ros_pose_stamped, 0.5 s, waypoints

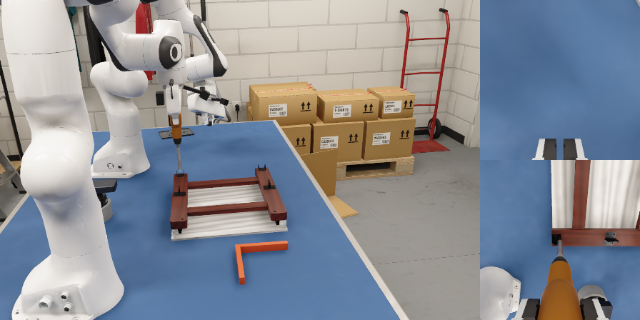R 256 120 254, 0 0 -100, 0 -100 0, 35. L 367 558 96, 1 -54 -84, -66 -63 40, 6. Camera 319 -1138 618, 9 92 -38, 99 -11 -3
right_pose: {position: {x: 0.2564, y: 0.1197, z: 0.2536}, orientation: {x: 1.000, y: -0.001, z: 0.000, w: 0.001}}
right_gripper: {position: 0.0352}
left_pose: {position: {x: 0.3669, y: 0.5579, z: 0.0964}, orientation: {x: 0.897, y: -0.340, z: 0.103, w: 0.263}}
left_gripper: {position: 0.0061}

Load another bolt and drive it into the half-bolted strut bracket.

right_pose: {position: {x: 0.2563, y: 0.1197, z: 0.2544}, orientation: {x: 1.000, y: -0.001, z: 0.000, w: 0.001}}
right_gripper: {position: 0.0000}
left_pose: {position: {x: 0.2411, y: 0.6751, z: 0.0759}, orientation: {x: 0.985, y: -0.166, z: 0.010, w: 0.049}}
left_gripper: {position: 0.0081}
